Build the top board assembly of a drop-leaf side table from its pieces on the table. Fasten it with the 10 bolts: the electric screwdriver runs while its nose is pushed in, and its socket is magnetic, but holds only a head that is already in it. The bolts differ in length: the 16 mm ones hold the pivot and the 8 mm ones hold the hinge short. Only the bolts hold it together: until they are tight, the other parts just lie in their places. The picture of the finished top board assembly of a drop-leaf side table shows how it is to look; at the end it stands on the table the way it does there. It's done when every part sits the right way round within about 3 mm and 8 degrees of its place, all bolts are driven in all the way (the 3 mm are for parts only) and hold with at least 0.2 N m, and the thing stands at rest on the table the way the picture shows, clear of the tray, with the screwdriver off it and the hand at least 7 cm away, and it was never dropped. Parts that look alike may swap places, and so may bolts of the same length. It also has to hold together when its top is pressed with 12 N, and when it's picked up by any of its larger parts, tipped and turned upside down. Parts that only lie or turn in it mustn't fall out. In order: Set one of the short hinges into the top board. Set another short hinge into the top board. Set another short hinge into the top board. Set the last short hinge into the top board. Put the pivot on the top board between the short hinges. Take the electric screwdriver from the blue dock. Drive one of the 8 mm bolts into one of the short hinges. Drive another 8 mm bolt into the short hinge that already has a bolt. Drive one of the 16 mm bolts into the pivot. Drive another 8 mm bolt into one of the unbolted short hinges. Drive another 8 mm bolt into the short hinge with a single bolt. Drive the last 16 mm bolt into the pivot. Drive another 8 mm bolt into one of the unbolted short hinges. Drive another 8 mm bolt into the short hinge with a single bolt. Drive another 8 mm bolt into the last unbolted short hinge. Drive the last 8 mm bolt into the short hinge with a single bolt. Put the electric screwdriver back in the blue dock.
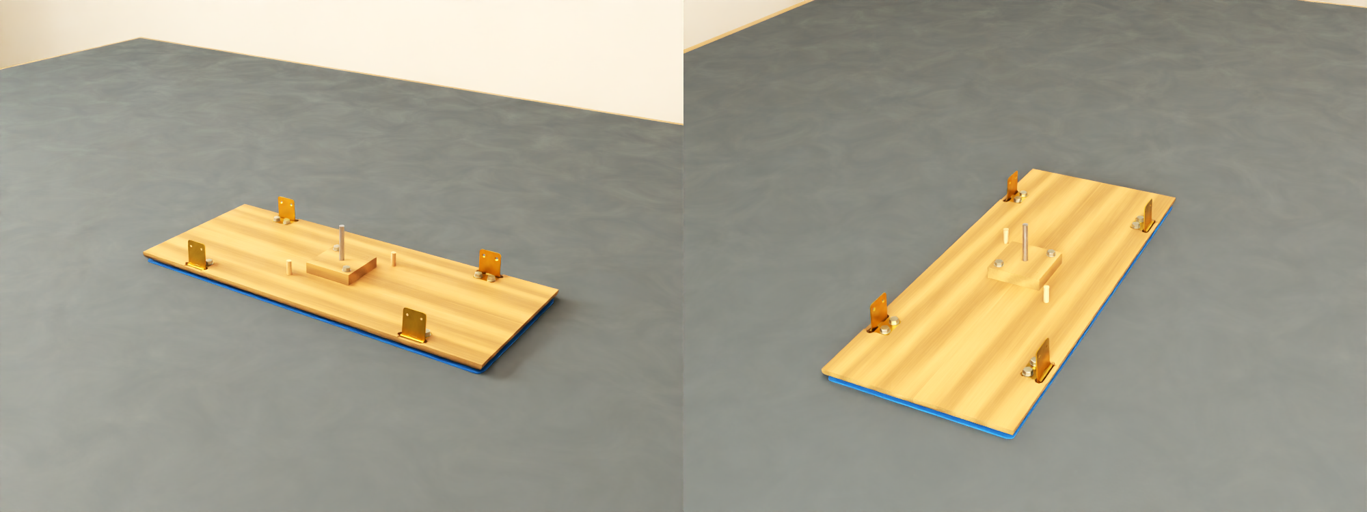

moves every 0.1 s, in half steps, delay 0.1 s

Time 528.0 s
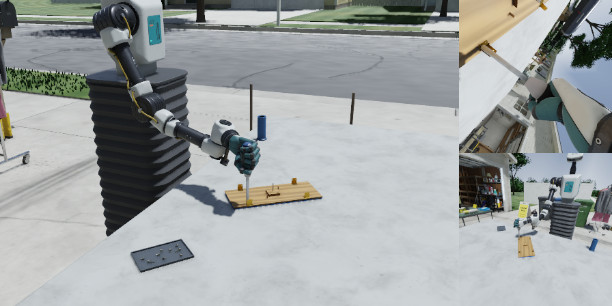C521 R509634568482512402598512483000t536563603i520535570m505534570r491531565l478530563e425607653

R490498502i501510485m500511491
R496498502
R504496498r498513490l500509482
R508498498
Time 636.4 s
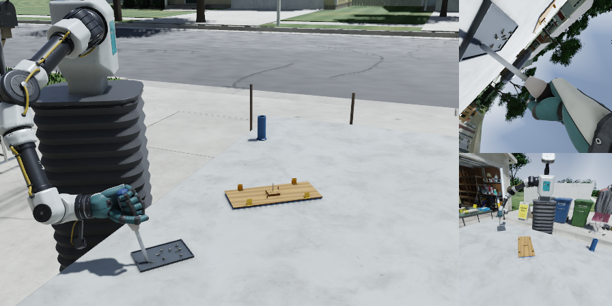C521 R445633495577490437564500577000t536563603i520536570m506534570r491531564l478530563e366563527

R498496504500516502500
R494496504500528500500m499511491
R492496504500534500500
R490496504502534502500
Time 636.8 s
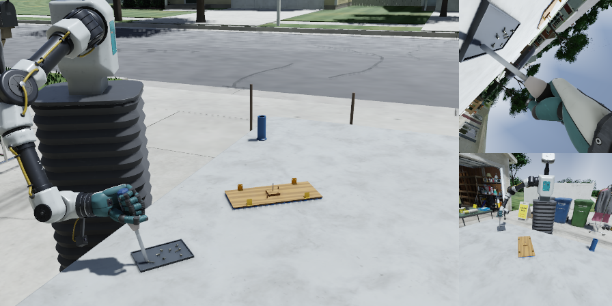C521 R444633495568490427573500568000t536563603i520536570m505534570r491531564l478530563e363563529

R490496504502534502500r499513490
R492496504500536500500
R492496506500536500500
R492496506502534500500
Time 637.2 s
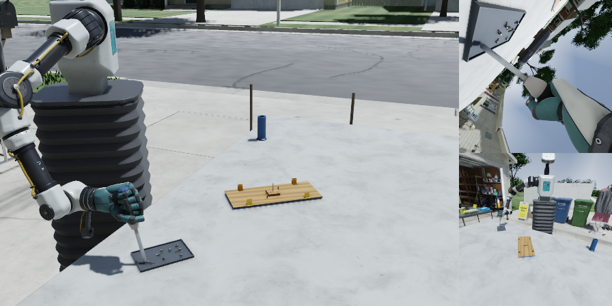C521 R441633495547490412588500547000t536563603i520536570m505534570r491531564l478530563e359566532

R492496506502534500500
R492498506500534502500
R494496508500534502500m500511492
R494496508500534500500
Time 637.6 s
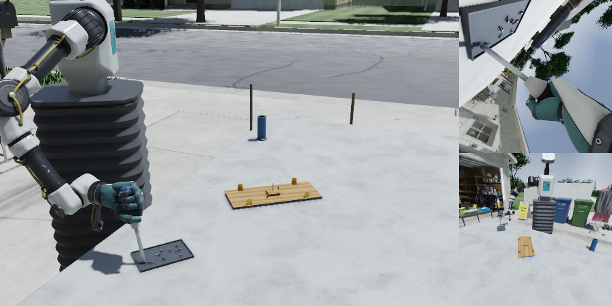C521 R438633495524490403597501524000t536563603i520536570m505534570r491531564l478530563e355573537

R496496508502534500500i502510486
R496498508502534500500
R496496508500534500500
R494496508500534500500
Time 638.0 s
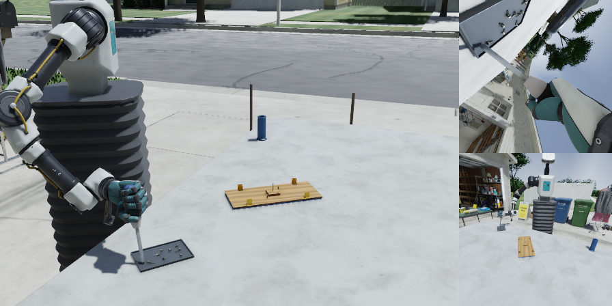C521 R436633496499490400600501499000t536563603i520536570m505534570r491531564l478530563e355582544

R496496508500534500500r498513490
R498496508502534500500i501510486
R498496508502536500500
R498496508500534500500
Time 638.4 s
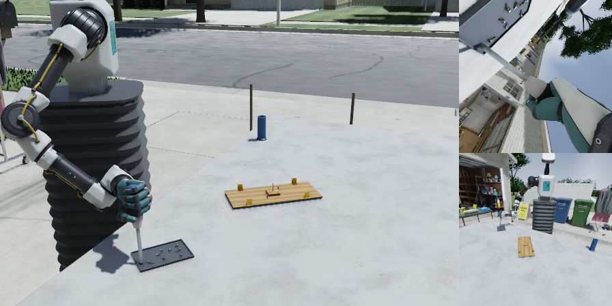C521 R433633497475490404597501474000t536563603i520536570m505534570r491531564l478530563e358591551

R498498508500534500500
R498496508500532500500
R500496506500520498500
hold
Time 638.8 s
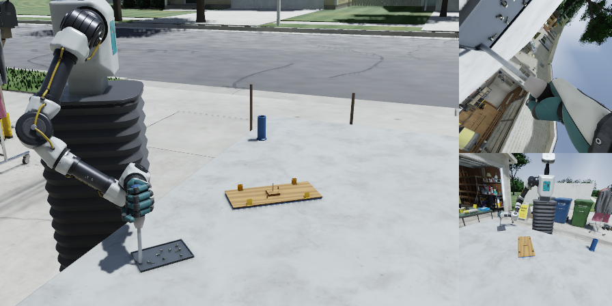C521 R432633499453490412588501453000t536563603i520536570m505534570r491531564l478530563e364598556

hold
R502496502502500500500
hold
hold
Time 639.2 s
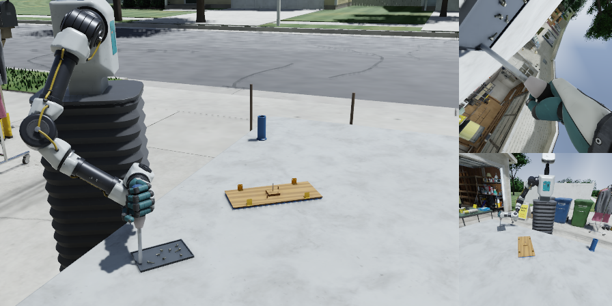C521 R431634499452490413587501451000t536563603i520536570m505534570r491531564l478530563e365598556

Ri500510486
hold
hold
hold
R500496502500500498500
Ri501510486
hold
hold
hold
hold
hold
Rm500511491l501509483
hold
hold
hold
hold
Rl500509483
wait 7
Rm499511492l499508483
hold
Ri502510486
hold
hold
Ri501510486
hold
Rl500509483
hold
Rl501509483
hold
hold
Rm500511491
hold
hold
R502494502
R502492502
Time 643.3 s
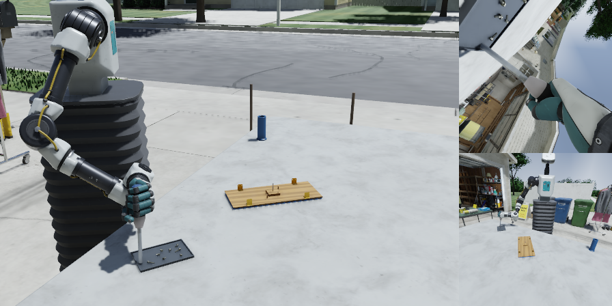C521 R431633499452490413587501451000t536563603i520536570m505534570r491531564l479530563e365598556

R502488502
R502486502
R506486502500498502500
R510488504498492506500m500511492l500509483
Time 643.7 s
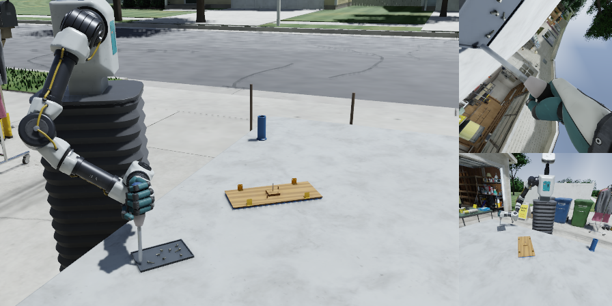C521 R432632499452490413588501452000t536563603i520536570m505534570r491531564l479530563e364597555

R518490509496486510500
R524492513493480516500
R527492517491476522500
R529494519489474524500
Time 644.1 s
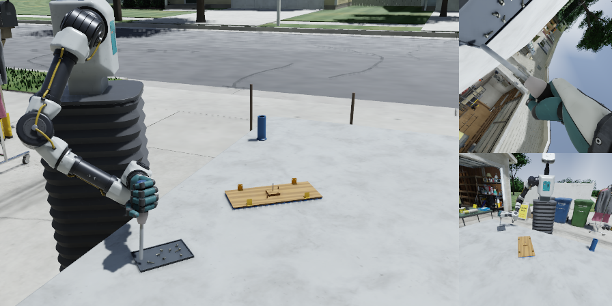C521 R437630500466481408593509464000t536563603i520536570m506534570r491531564l479530563e362596555

R529496519489474522500i500510486
R527500519489472522500
R527500521489472524500l499508484
R525502523489472524500
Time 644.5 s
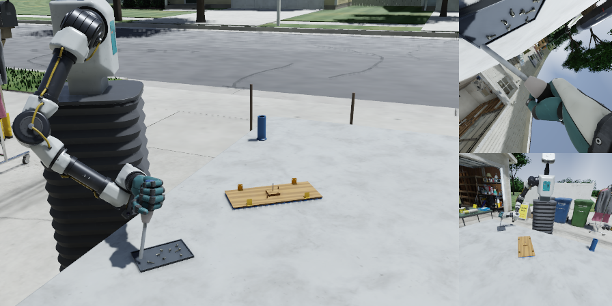C521 R443630504488469406596522481000t536563603i519536570m506534570r491531564l478530563e360595554

R525504525491474524500i501510486
R525506525491474524500
R525506525491474522500
R521508525489472522500
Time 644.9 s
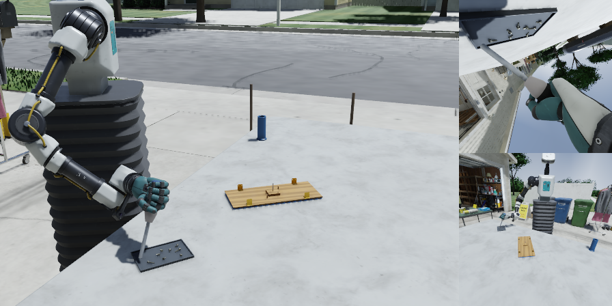C521 R449632509512462408593537496000t536563603i520536570m506534570r491531564l478530563e358593553

R519510527489472524500l500509483
R519512527489472524500
R519512527489474524500
R517512527489474524500l500509483
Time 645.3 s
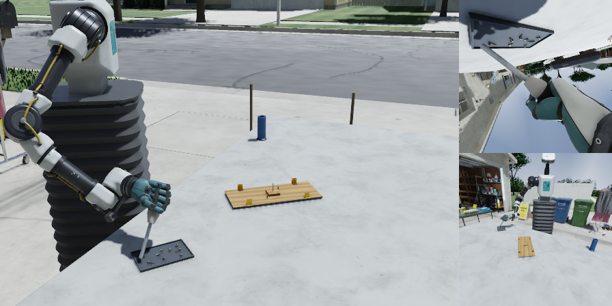C521 R454635515536458417585552510000t536563603i520536570m506534570r491531564l478530563e357590550

R513512528491474524500
R511514528491472524500
R511514528489472524500
R509516528489474524500
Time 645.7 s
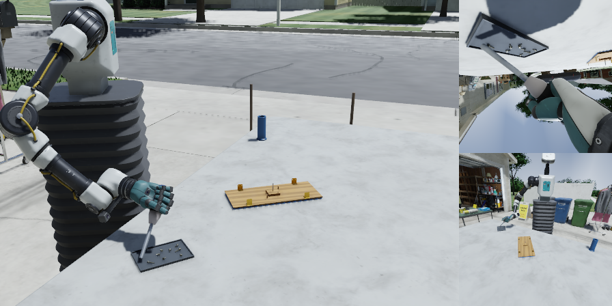C521 R457638521558460429572566521000t536563603i520536570m506534570r491531564l478530563e356586547

R505516528489474524500
R501516528491474524500m499511491l501509483
R499516526489474526500
R497516526489474526500
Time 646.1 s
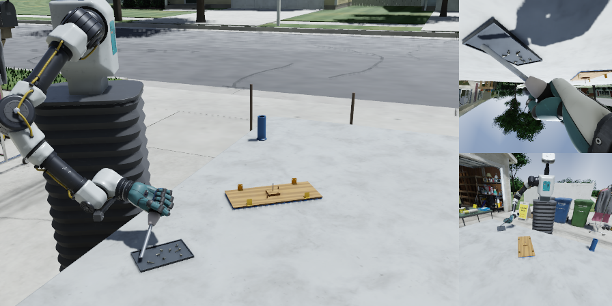C521 R458643527576466445555579527000t536563603i520536570m505534570r491531564l479530563e356581542

R497516526489472524500
R495518526489472524500
R493518524489474524500r499513491
R493518524489474524500
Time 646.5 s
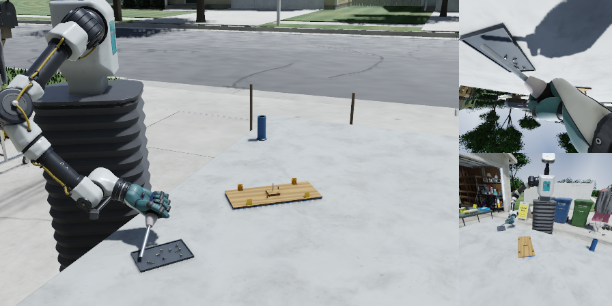C521 R457648533590476463536589529000t536563603i520536570m505534570r491531565l479530563e357575538

R491518524489474526500i502510486l500509483
R489518524489474526500
R487518522489472526500
R485518519489472524500
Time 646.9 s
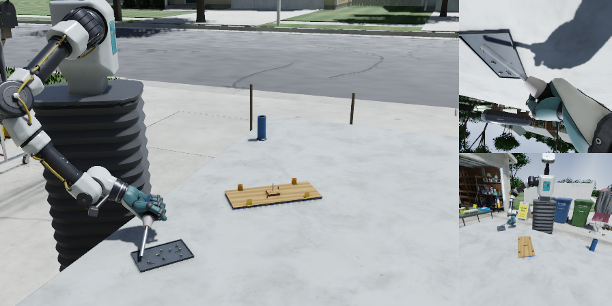C521 R454653538598489483515595526000t536563603i520536570m505534570r491531565l479530563e360569533

R483516517489476524500i501510486
R486512513491480520500
R492506510496486514500m500511492r498513490
Rl499508483
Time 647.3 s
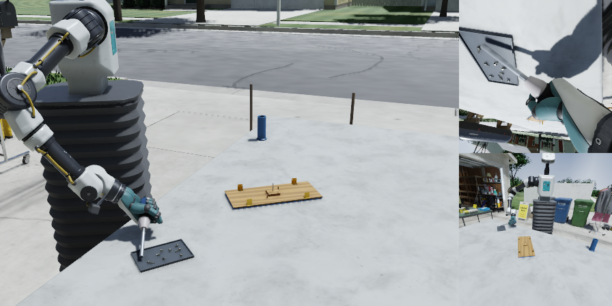C521 R451657541600501498499598522000t536563603i520536570m505534570r491531565l479530563e364564529

hold
R500496502498500502500
hold
Rm500511491
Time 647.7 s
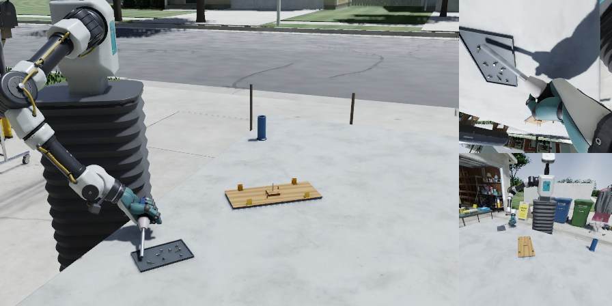C521 R451657541600502499498598521000t536563603i520536570m505534570r491531565l478530563e364564529

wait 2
Rl500509483
R502496502498500504500
hold
R502496502500500502500
Rl500509483
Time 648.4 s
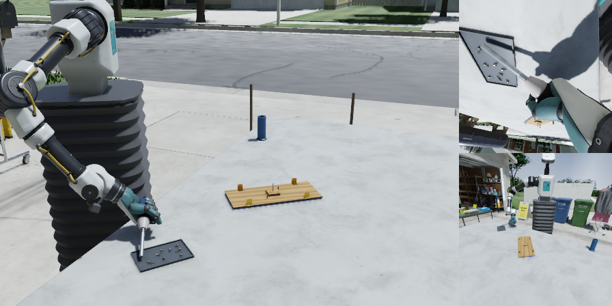C521 R451657541600503499497598520000t536563603i520536570m506534570r491531565l478530563e364564528

hold
Ri500510486
hold
Rr499512490
hold
hold
Ri501510486l501509483
hold
hold
hold
hold
hold
Rl500509483
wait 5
Rl499508483
Rr498512490
hold
Rm499511492
hold
hold
Rl500509483
Ri502510486
hold
hold
Rl501509483
hold
Rm500511491
hold
hold
Ri501510486
hold
R502492502500502500500l500509483
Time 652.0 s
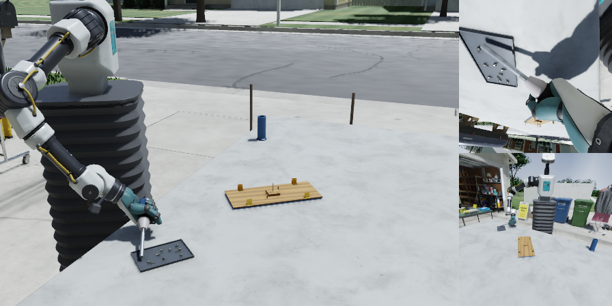C521 R451657541600503499497598521000t536563603i520536570m505534570r491531564l479530563e364564528

R506486498506504496500
R510478494512510492500
R512468486516514489500
R513462482521518485500r499513490
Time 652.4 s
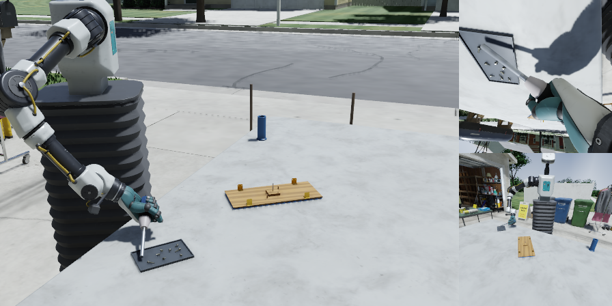C521 R453653539600497492505596529000t536563603i520536570m505534570r491531564l479530563e365563528

R513462478523520483500
R511462478525520483500
R511464476525518483500i500510485
R509466474523520483500
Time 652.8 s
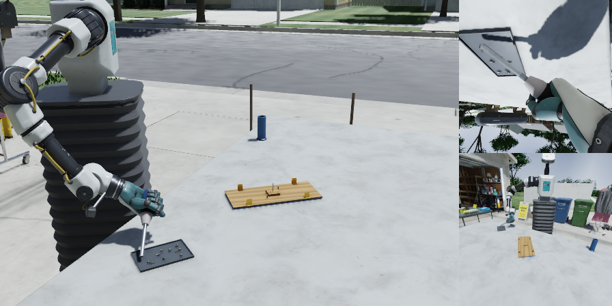C521 R455646533597488477522588543000t536563603i520536570m505534570r491531564l479530563e366560526

R507466472523520483500l499508484
R505466470523520483500
R503468470523518483500
R501470468525520483500
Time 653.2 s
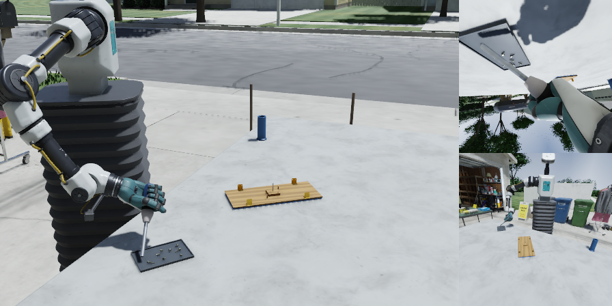C521 R455639526590481461539576553000t536563603i519536570m505534570r491531564l478530563e367559526

R499474468525520483500i501510486
R497474466523520483500
R493476466523520483500l500509483
R491478466523520483500
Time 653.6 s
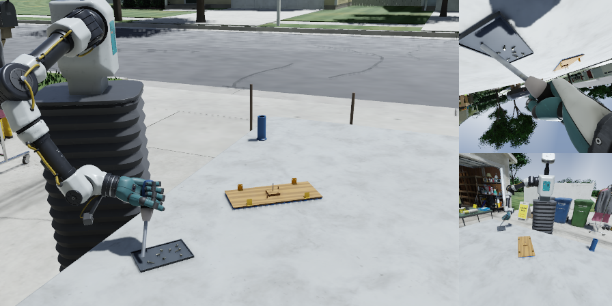C521 R454634518581478445556560558000t536563603i519536570m505534570r491531564l478530562e366558526

R489480466525520483500
R489480466525520483500m500511492l500509483
R487482466525518483500
R487484466523518483500
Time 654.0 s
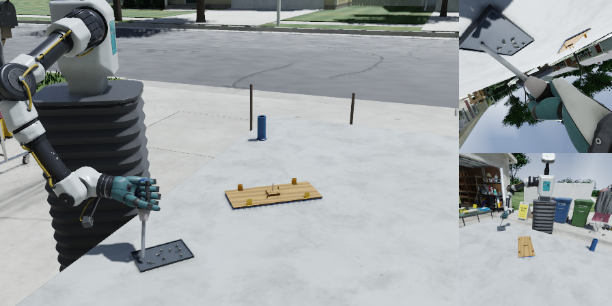C521 R451631510569479431570541558000t536563603i520536570m506534570r491531564l478530562e365559526

R485488465523520483500
R483490465525520483500
R481492467525520483500l501509483
R481494467525520483500r498513490
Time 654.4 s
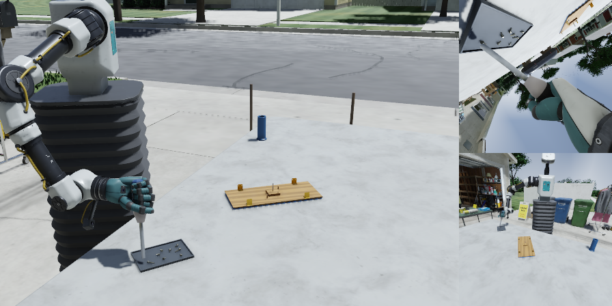C521 R446630501556484419582521553000t536563603i520536570m506534570r491531564l478530563e363560528

R479496467525520483500
R477500467525520483500
R475502471523520485500
R477502473523518485500i502510486
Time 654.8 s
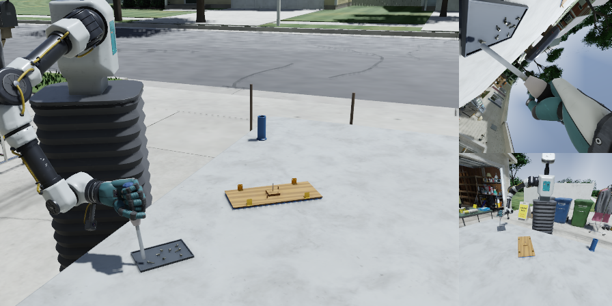C521 R441631494542493410591502542000t536563603i520536570m506534570r491531564l479530563e360562529

R483502479518514487500
R491500486512510490500l500509483
Ri501510486
hold
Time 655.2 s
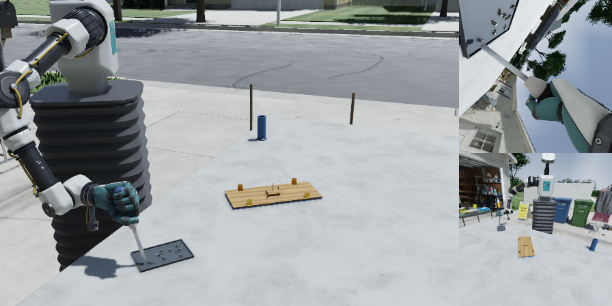C521 R438632490535498406593492535000t536563603i520536570m506534570r491531564l479530563e359564531

hold
R502496504502500500500
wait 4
Rl499508484
hold
hold
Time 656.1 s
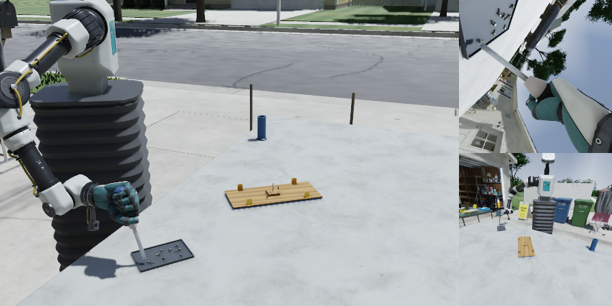C521 R438632490535499406593491535000t536563603i519536570m506534570r491531564l478530562e359564531

hold
hold
Rm499511491
hold
Rl500509483
hold
Rl501509483
hold
hold
hold
hold
hold
Rm500511492
hold
hold
Ri500510486
hold
hold
hold
Rl500508483
hold
Ri501510486
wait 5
Rm500511491
hold
R502498502502500500500
R506502502504498500500
R506502502
R506500502i502510487
R504500502
